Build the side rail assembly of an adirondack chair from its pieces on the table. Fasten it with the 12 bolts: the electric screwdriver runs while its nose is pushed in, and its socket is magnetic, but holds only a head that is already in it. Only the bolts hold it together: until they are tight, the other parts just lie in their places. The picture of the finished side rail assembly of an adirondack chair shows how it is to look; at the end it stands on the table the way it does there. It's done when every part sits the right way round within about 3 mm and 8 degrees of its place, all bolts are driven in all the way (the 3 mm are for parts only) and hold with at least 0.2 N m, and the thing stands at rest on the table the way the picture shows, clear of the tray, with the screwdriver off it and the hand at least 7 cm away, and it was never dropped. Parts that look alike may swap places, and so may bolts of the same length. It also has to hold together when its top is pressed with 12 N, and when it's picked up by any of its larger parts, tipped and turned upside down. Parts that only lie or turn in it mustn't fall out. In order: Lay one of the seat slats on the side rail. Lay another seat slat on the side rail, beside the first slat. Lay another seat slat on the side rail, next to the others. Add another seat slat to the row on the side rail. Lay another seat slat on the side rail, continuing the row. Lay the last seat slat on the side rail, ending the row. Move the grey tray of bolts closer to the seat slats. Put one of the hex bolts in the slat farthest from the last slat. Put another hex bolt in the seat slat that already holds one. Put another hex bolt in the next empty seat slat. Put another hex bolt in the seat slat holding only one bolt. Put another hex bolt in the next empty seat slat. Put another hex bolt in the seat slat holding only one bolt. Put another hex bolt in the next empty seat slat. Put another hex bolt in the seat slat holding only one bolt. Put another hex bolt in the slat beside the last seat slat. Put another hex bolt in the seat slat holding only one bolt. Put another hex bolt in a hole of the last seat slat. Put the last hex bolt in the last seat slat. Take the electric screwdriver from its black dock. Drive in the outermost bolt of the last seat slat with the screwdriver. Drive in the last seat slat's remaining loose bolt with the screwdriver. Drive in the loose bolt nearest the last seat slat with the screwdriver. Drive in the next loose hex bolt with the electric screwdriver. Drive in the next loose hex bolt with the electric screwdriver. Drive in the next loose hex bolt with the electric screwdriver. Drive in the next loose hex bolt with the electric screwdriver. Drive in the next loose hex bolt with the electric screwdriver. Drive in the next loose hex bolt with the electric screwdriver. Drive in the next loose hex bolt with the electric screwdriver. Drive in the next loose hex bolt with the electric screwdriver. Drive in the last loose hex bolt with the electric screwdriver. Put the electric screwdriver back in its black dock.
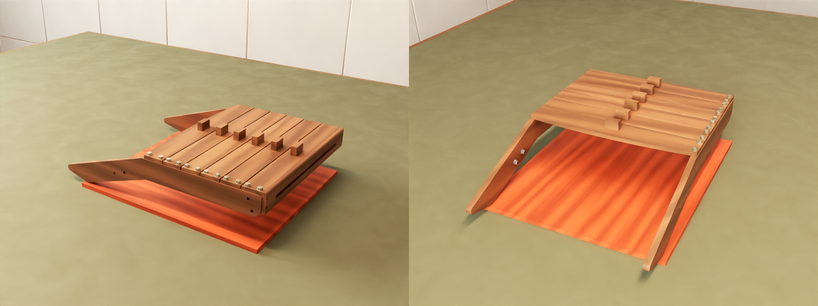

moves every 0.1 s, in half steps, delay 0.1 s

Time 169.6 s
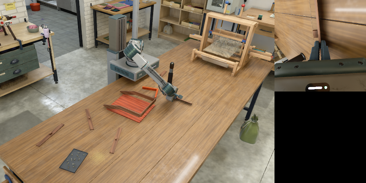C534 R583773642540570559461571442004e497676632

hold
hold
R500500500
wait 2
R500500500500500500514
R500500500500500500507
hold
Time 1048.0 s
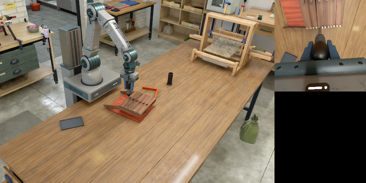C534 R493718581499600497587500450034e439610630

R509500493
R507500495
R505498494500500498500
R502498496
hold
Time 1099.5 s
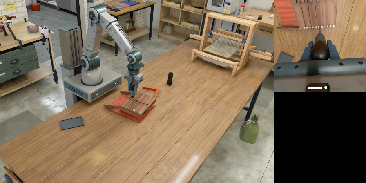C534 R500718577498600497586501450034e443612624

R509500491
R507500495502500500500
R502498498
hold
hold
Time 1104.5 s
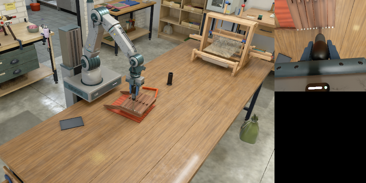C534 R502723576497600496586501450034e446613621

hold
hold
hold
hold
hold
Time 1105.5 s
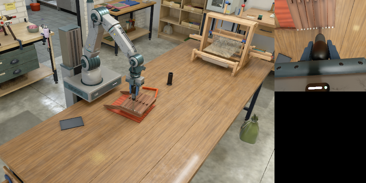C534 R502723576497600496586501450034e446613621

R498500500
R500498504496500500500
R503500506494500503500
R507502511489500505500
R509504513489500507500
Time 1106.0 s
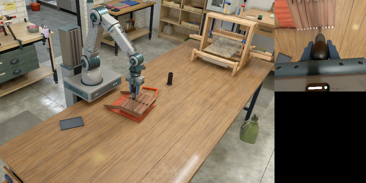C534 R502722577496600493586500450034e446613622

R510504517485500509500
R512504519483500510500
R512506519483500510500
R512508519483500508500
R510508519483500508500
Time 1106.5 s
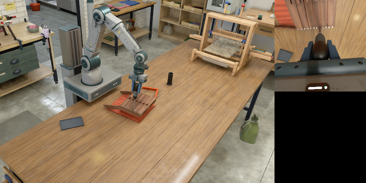C534 R505722582488597479586500449034e450613626

R510508519485500509500
R510510517487500509500
R509510515487500509500
R507508513489498507500
R505506511491500505500
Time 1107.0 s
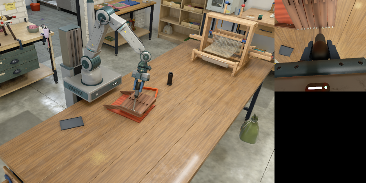C534 R508723587481592467586500449034e454614628

R503506506494500503500
R504504504496500504500
R502498502
R498492500
R496484496504500496500
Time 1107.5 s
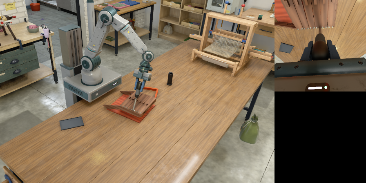C534 R509724589477590462586501450034e457615629

R495478491507500495500
R490476483515500491500
R486476477519500488500
R481482470523500486500
R481488470526500484500
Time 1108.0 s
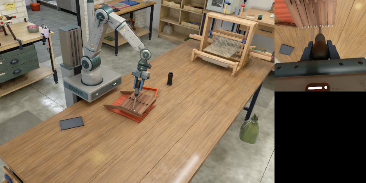C534 R506719585484595473586500450034e449612628

R483494470526500484500
R485494470523500486500
R484498474521500488500
R488500479517500490500
R493500487511502493500
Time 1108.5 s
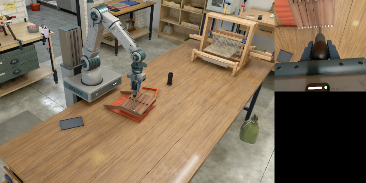C534 R502718577496600493586500450034e444612624

hold
R500498500500500500500
hold
hold
hold
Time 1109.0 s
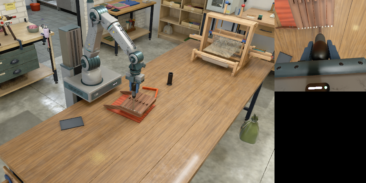C534 R502718576498600496586500449034e444612623

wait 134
R502500496502500500500
R507500491506500503500
R512500485508500503500
R514500483508500505500
R514500485506500503500
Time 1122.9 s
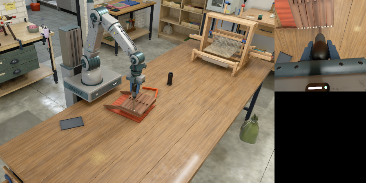C534 R503718574496600500586503450034e447614619

R511500489506500503500
hold
hold
hold
hold
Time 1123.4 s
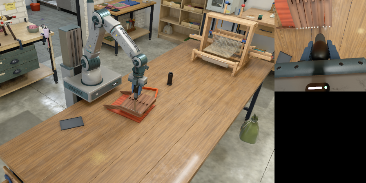C534 R505719572494600503586506450034e449615617

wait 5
R500500500
R500504498
R500508498
R500510500
R500512500
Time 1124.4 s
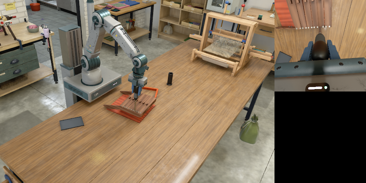C534 R505719572495600503586506450034e449615616

R500512500
R500514500
hold
hold
R498506504496500498500
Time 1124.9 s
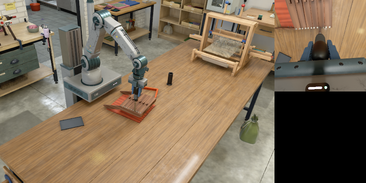C534 R505721572494600503586507450034e450616616

R495508506494500497500
R495508508492500497500
R497508508492500497500
R497508508492500497500
R497508506494500497500
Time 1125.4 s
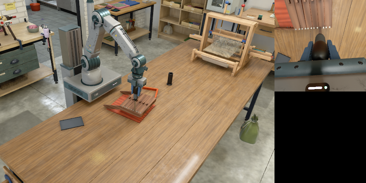C534 R505722574496600498586502450034e448614619

R498510504496500498500
hold
hold
hold
R500510498
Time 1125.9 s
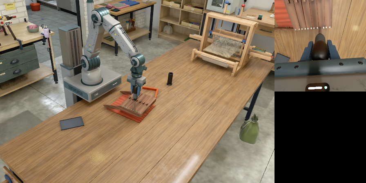C534 R504722575498600496587500450034e447614620

hold
hold
hold
R500510500
R498510502
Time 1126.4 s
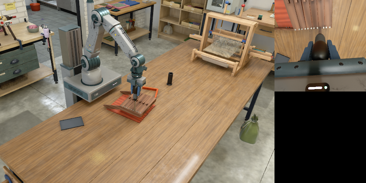C534 R504722575498600496587500450034e447614620

hold
hold
hold
R500510500
hold
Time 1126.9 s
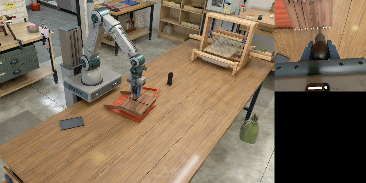C534 R504722575498600496587500450034e447614620

hold
hold
R500510500
hold
R500510500
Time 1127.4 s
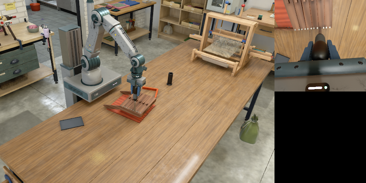C534 R504722575498600496586500450034e447614620

hold
R498510500
hold
hold
R500510500
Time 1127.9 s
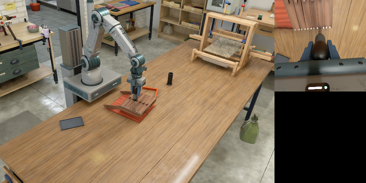C534 R504723575498600496587500450034e447614620

hold
R500512500
hold
hold
hold
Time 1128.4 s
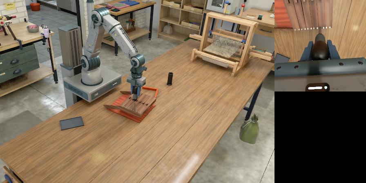C534 R504723575498600496587500450034e447614620

hold
hold
Re495502489
R498510500
R498502500
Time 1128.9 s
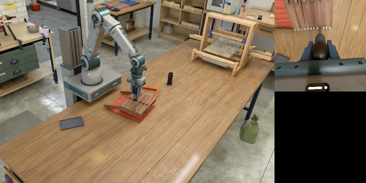C534 R504723575498600496587500450034e447614619

R500498502
R501498506496502502500
R503500508494500503500
R507502513489500505500
R509504515487500507500
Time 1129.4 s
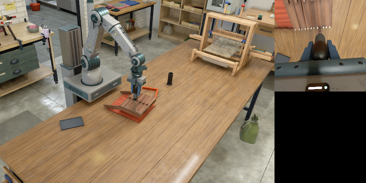C534 R505722576496600493586500450034e447613621

R512504517485500509500
R512504519485500511500
R512506521483500510500
R512506521483500510500
R510506521485500511500
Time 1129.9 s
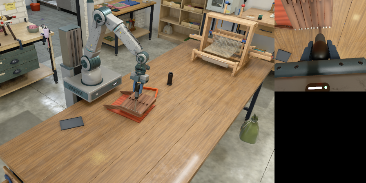C534 R507722580489597480586500450034e450614624

R510508519485500509500
R508508517487500509500
R509506515487500509500
R507506513491500507500
R505506511491500505500
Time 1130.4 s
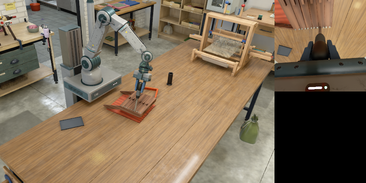C534 R510723586480592465586500450034e456615627

R503504508494500503500
R503502506496500504500
R502496502
R498488500502500500500
R496480496504500496500
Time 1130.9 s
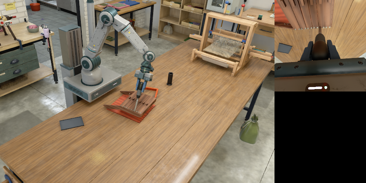C534 R511724587478590461587500450034e458616628

R495476489509500495500
R492476481515500489500
R486478475521500488500
R483484468525500486500
R485488468526500484500
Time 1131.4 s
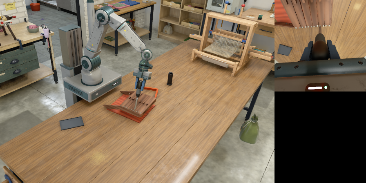C534 R509719583485595473587500450034e450613626

R485494466526502484500
R485496470523500486500
R487498473519500488500
R490500479515500489500
R493498489
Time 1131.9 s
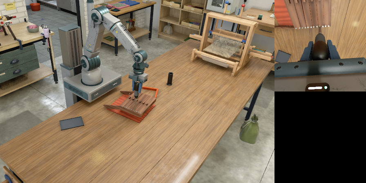C534 R505718575497600493586499450034e445613621

hold
hold
hold
hold
hold
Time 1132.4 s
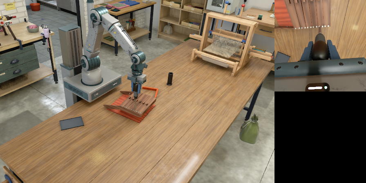C534 R505718574498600495586499450034e445613621

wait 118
R504500498
R509500495502500502500
R513502493
R515502493500500502500
R513502495
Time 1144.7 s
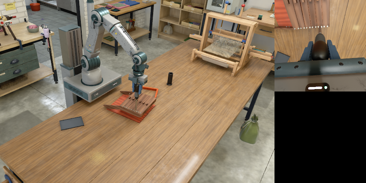C534 R507718573497600496586501450034e447614619

R508500497500500502500
R504500498
hold
hold
hold
hold
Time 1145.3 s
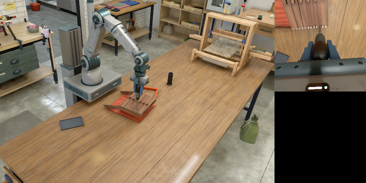C534 R508719573496600496586502450034e449615618

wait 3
R500502500
R500508500
R500512500
R500512500
R500512500
R500512500
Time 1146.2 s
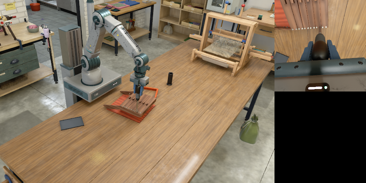C534 R508720573496600496586501450034e449615618

hold
R500508500
R498508500
R498508500500500498500
R498508500
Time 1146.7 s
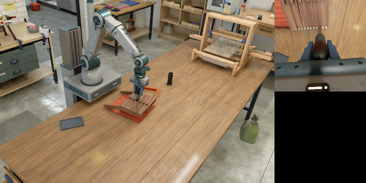C534 R508721573496600496586501450034e450615617

R498508500500500498500
R498510500500500498500
R498510500500500496500
hold
hold
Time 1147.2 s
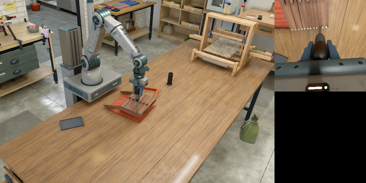C534 R507722573498600496586500450034e449615617

R500508500
R500510500
hold
hold
hold
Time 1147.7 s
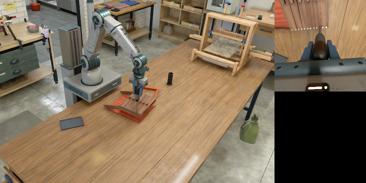C534 R507722573498600496586500450034e449615617

R500510500
hold
R500510498
hold
hold
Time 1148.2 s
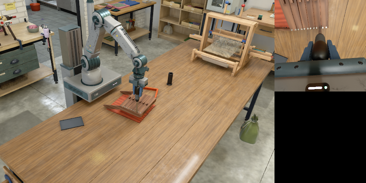C534 R507722573498600496586500450034e449615617

R500510500
hold
hold
hold
R500510498
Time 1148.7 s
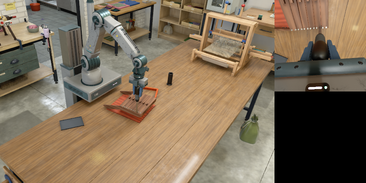C534 R507722573498600496586500450034e449615617

hold
R500510500
R500510500
hold
hold
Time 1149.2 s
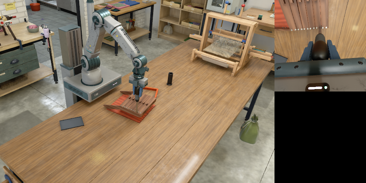C534 R507723573498600496587500451034e449615617

hold
R500512500500502500500
hold
R500510498
hold
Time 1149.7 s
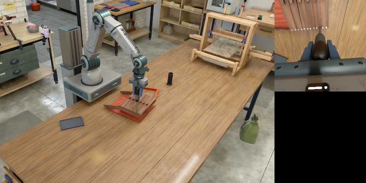C534 R507723573498600496586500450034e449615617

hold
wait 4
Re497502490
R500508500
R500502500
R500498502
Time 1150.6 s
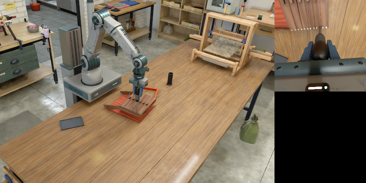C534 R507723573498600496586500449034e448615616

R502498504496500502500
R505502509494500503500
R507502513489500507500
R510504517485500509500
R510504519483500508500
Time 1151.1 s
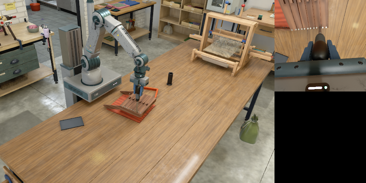C534 R508722574495599491586500450034e449615618

R512506519483500508500
R512506519483500508500
R512508519483500510500
R510508519485500511500
R510510517485500509500
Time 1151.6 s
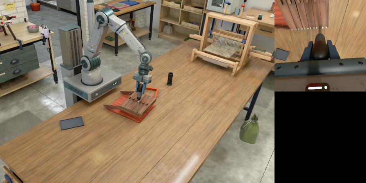C534 R512722580486596476586500450034e454615623

R509510515487500509500
R509508515489500507500
R507508511491500505500
R505508509492500503500
R503506506494500503500
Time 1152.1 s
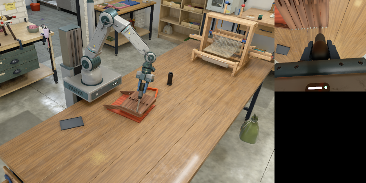C534 R514724584479591464587500450034e460617626

R502502504
R500496502
R498488498502500498500
R496480496506500497500
R493476487511500493500
